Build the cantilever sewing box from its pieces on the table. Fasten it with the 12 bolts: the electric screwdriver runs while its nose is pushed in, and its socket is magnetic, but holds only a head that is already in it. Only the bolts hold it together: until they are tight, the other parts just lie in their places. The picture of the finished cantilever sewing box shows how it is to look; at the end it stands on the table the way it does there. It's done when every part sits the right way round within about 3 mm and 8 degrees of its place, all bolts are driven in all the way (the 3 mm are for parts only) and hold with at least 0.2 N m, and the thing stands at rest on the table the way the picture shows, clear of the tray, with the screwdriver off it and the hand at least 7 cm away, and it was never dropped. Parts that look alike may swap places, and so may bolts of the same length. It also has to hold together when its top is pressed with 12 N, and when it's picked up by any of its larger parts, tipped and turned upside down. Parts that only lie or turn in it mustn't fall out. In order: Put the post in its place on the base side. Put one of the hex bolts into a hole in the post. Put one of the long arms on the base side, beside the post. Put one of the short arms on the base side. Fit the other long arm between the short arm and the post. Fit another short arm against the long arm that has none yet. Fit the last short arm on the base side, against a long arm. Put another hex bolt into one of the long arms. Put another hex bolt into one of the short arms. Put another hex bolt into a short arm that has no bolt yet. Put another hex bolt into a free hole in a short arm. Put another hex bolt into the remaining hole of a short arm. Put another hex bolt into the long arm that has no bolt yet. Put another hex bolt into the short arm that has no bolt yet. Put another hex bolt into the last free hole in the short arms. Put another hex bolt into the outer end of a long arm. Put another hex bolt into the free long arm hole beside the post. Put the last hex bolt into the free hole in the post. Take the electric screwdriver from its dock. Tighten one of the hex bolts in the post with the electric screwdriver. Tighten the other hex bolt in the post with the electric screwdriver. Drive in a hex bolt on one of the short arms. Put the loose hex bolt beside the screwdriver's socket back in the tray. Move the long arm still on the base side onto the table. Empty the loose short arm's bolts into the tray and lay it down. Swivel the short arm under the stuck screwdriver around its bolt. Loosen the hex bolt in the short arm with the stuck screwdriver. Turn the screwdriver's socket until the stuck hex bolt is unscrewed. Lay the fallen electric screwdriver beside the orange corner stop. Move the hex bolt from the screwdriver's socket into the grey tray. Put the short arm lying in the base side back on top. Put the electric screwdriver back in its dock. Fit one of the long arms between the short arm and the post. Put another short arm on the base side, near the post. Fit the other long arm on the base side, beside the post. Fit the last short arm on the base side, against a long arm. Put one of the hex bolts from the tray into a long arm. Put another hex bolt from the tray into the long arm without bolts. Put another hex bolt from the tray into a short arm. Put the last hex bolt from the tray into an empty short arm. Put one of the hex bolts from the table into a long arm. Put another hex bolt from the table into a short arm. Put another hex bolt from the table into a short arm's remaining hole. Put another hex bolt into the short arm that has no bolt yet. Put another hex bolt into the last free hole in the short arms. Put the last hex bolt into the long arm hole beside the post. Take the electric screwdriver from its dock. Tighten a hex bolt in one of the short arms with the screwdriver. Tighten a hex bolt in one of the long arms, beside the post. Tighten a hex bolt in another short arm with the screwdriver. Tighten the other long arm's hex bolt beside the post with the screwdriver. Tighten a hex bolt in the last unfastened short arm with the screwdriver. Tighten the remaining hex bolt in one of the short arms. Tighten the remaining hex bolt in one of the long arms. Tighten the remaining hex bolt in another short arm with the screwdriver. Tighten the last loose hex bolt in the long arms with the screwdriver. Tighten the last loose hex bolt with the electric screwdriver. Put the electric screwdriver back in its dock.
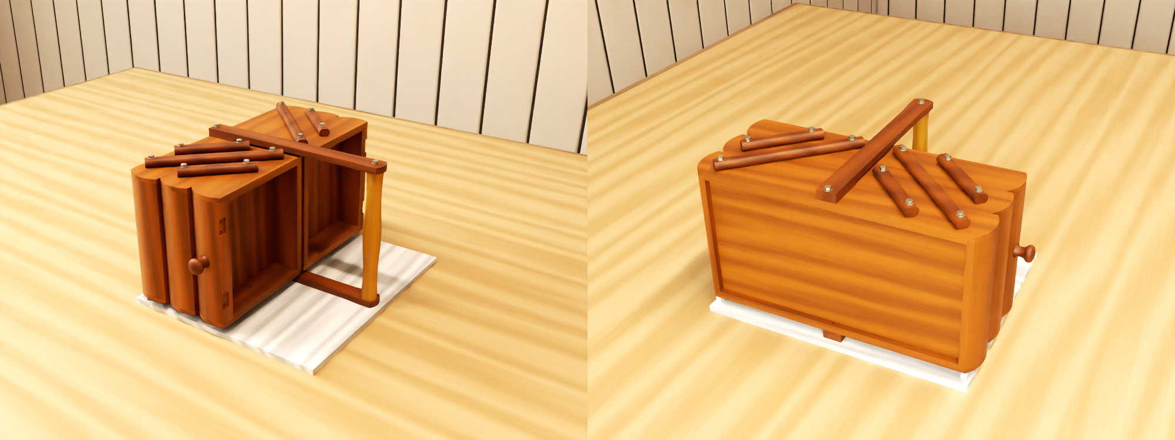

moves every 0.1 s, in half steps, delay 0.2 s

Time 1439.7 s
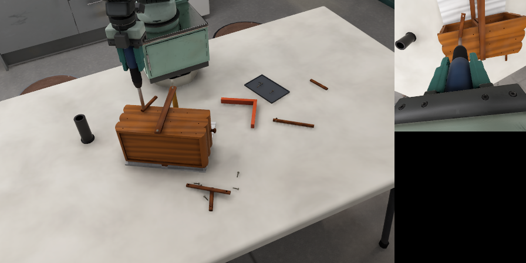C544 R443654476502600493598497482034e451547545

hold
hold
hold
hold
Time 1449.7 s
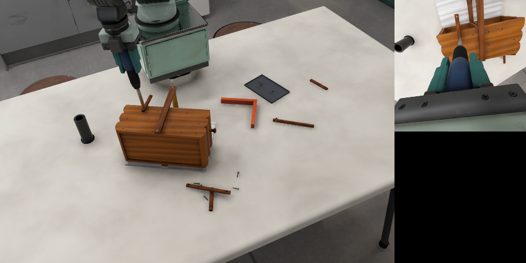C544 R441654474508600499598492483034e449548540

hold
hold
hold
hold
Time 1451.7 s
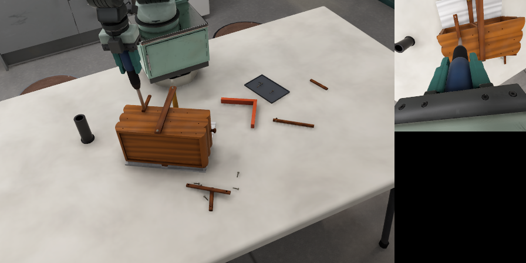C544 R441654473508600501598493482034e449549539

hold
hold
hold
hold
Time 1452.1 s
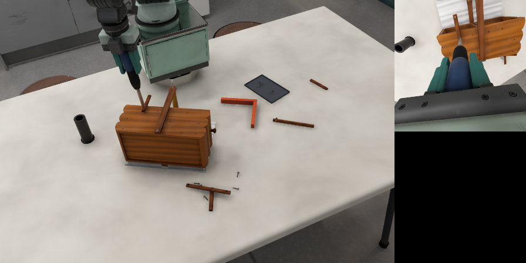C544 R441654473507600501598493482034e450549538

hold
hold
hold
hold
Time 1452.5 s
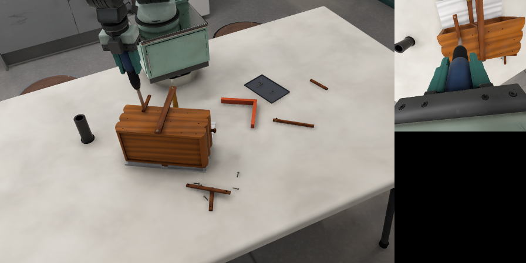C544 R441654473508600501598493482034e449549538

hold
hold
hold
hold
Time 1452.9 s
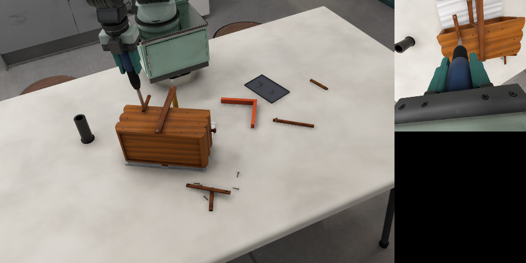C544 R441654473508600501598493482034e449549538

hold
hold
hold
hold
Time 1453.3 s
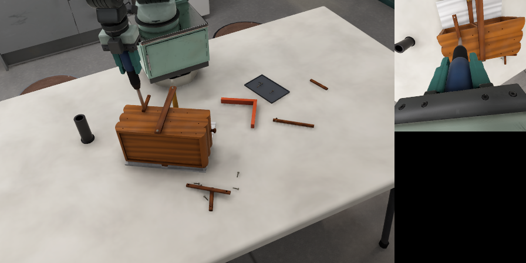C544 R441654473508600501598493482034e449549538

hold
hold
hold
hold
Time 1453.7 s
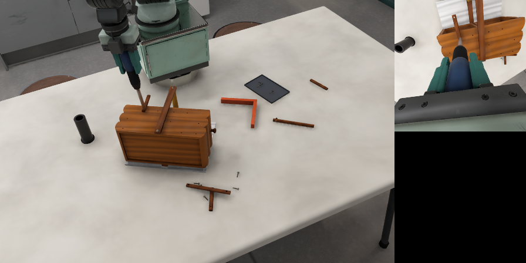C544 R441654473508600502598493482034e449549538

hold
hold
hold
hold
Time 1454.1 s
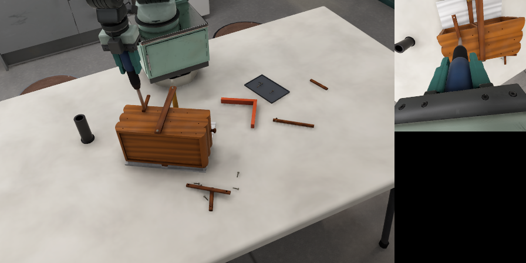C544 R441654473508600502598493482034e449549538

hold
hold
hold
hold
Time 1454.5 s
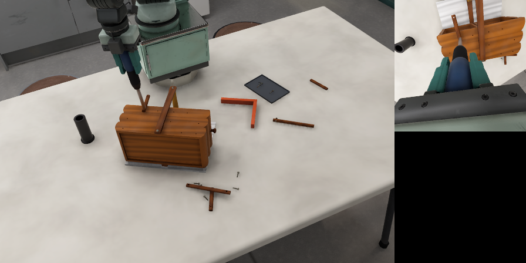C544 R441654473508600502598493482034e449549538

hold
hold
hold
hold
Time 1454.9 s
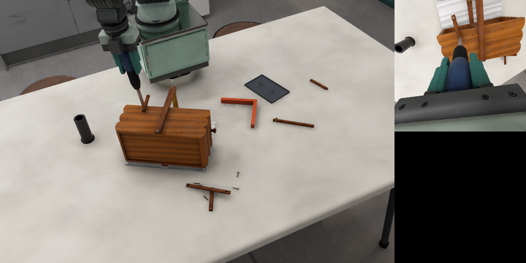C544 R441654473508600502598493482034e449549538

hold
hold
R500518503507498502500
hold
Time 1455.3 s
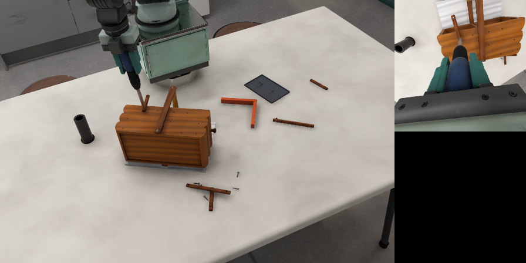C544 R441654473508600502598493482034e449549538

hold
hold
hold
hold
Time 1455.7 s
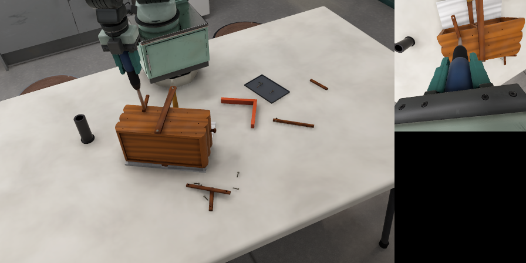C544 R441654473508600502598493483034e449549538

hold
hold
hold
hold
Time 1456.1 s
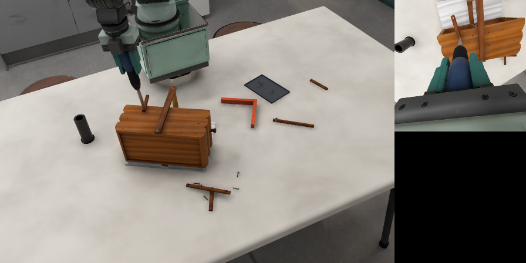C544 R441654473508600502598493483034e449549538

hold
hold
hold
hold
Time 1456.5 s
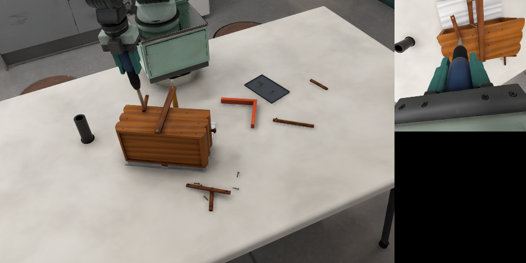C544 R441654473508600502598493483034e449549537

hold
R501518501
hold
hold
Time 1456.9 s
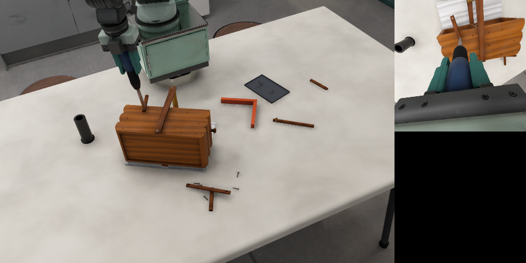C544 R441654473507600503598493483034e450549537

R500518503506500503500
hold
hold
hold
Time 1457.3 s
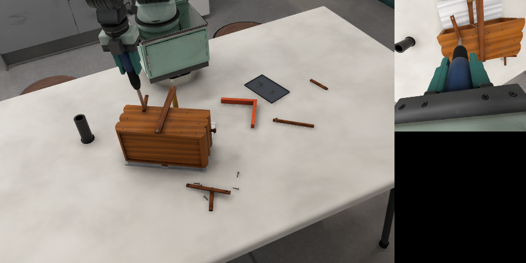C544 R441654473508600503598493483034e450549537

hold
hold
R500520503506500503500
R501518504
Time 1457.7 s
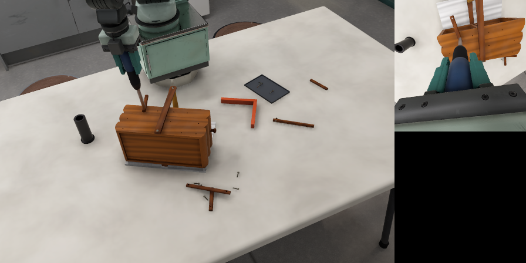C544 R441654473508600503598493483034e449549537

R500518503
hold
hold
hold
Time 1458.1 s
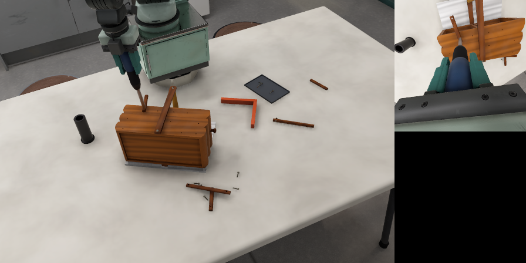C544 R441654473508600503598493482034e450549537

hold
hold
hold
hold
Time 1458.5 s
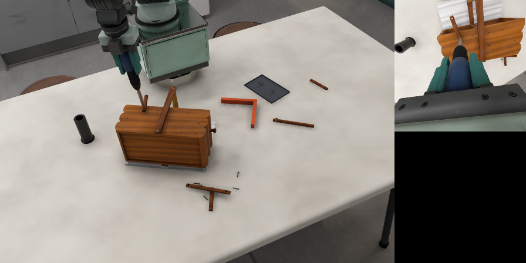C544 R441654473508600503598493482034e450549537

R500518503506500503500
hold
hold
hold
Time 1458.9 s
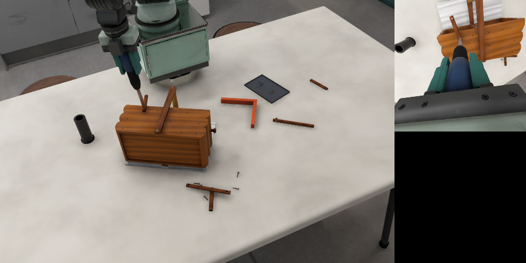C544 R441654473507600504598494482034e450549536

hold
hold
hold
hold
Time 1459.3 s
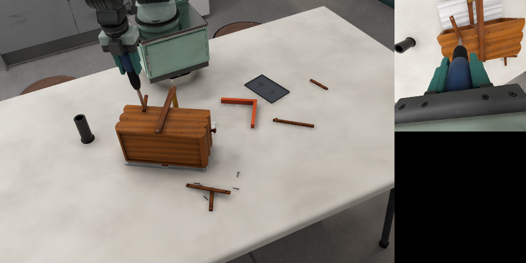C544 R441654473507600504598493482034e450549536

hold
hold
hold
hold
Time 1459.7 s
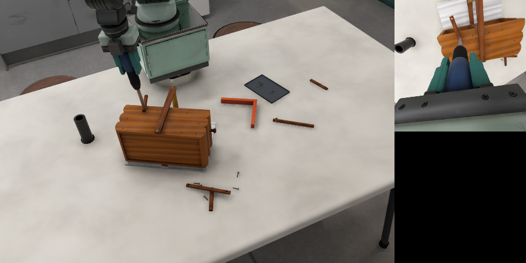C544 R441654473507600504598493482034e450549536

hold
hold
hold
hold
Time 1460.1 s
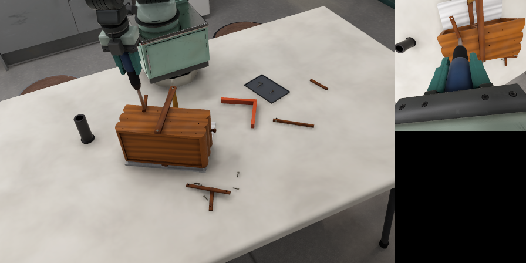C544 R441654473507600504598493482034e450549536

hold
hold
hold
R501518504504500504500
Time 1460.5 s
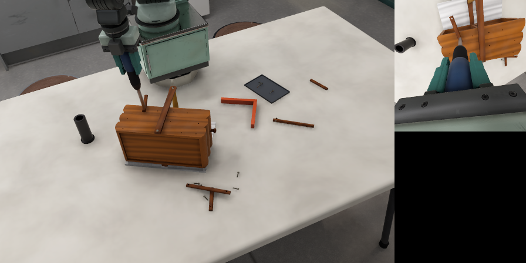C544 R441654472507600504598493482034e450549536

hold
hold
hold
hold
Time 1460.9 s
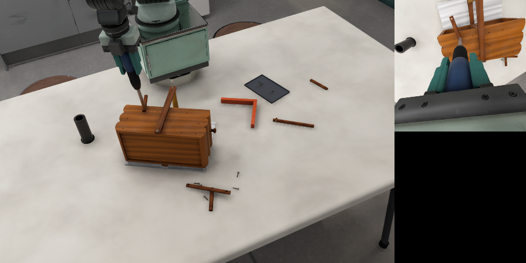C544 R441654472507600504598494482034e450549536

hold
hold
hold
hold
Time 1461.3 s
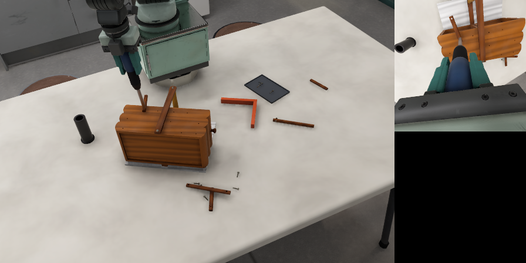C544 R441654472507600504598494482034e450550536

hold
hold
hold
hold
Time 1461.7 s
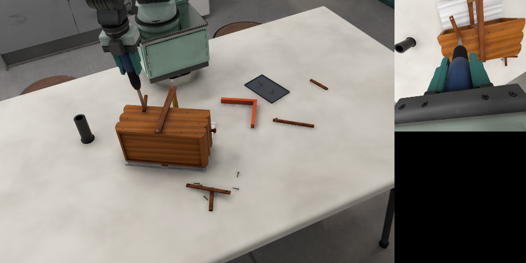C544 R441654472507600504598494482034e450550536

hold
hold
hold
hold
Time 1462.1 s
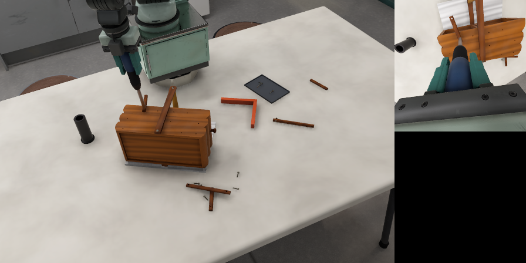C544 R441654472507600504598494482034e450550536

hold
hold
hold
hold
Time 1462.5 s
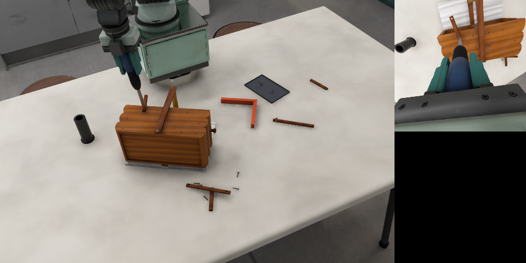C544 R441654472507600505598494482034e450550536

hold
hold
hold
R500518503
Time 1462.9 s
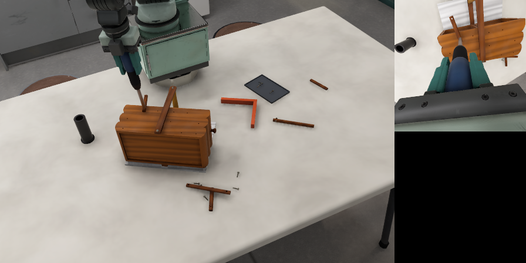C544 R441654472507600505598494482034e450550536

hold
hold
R501516504
R501516504504500504500
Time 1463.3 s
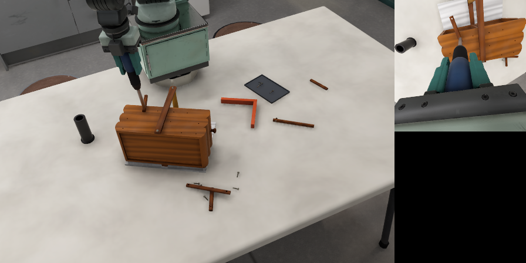C544 R441654472507600505598494482034e450550536

R500518503
R500516503
hold
hold
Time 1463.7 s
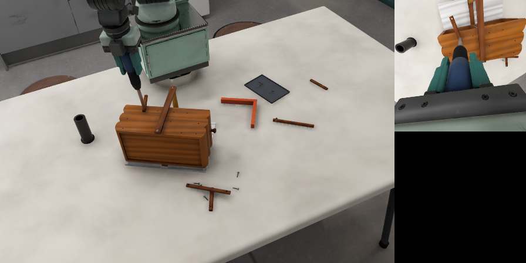C544 R441654472506600505598495482034e450550535

hold
hold
hold
R500516503
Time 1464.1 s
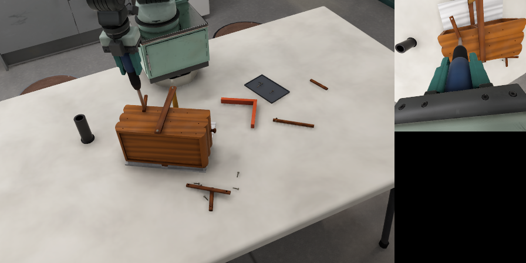C544 R442654472506600506598495482034e450550535

hold
R500516503504500504500
R501518504
R501516504
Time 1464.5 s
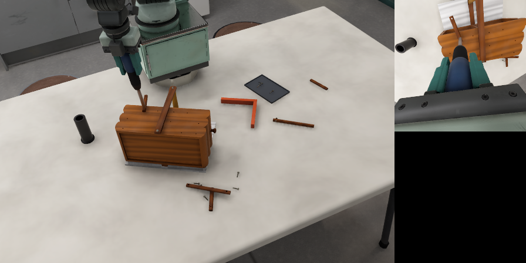C544 R442654472506600506598495482034e450550535

hold
R500518503
hold
R501516504504500504500
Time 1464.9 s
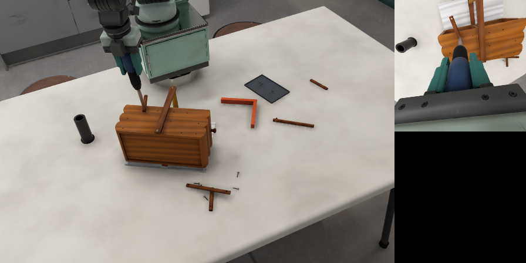C544 R442654472505600506598496482034e450550535

hold
hold
hold
hold
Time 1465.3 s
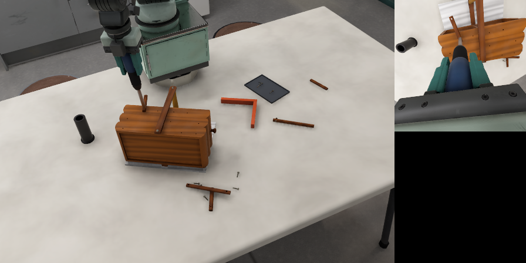C544 R442654472505600506598496482034e451550535

R500516503
R500516503504500504500
R501518504
R501516504
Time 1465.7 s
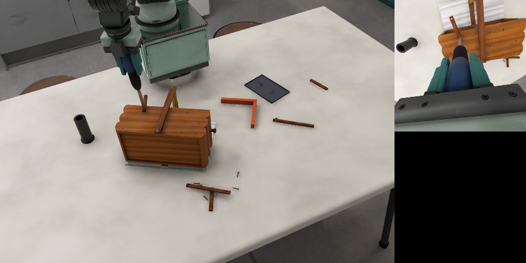C544 R442654472504600507598497482034e451550535

hold
hold
hold
R500516503
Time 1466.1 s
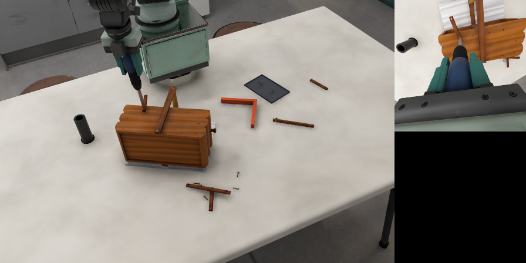C544 R442654472504600507598497482034e451550535

R500518503
R500516503503498506500
hold
R500516503
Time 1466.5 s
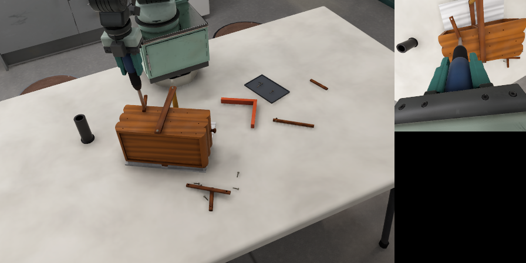C544 R442654472504600507598498483034e451550534

hold
hold
R500518503
hold
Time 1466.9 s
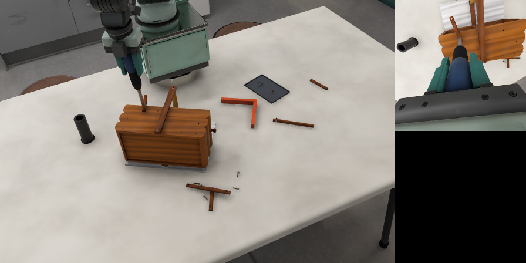C544 R442654472504600507598498483034e451550534

hold
hold
R500516503501500504500
hold
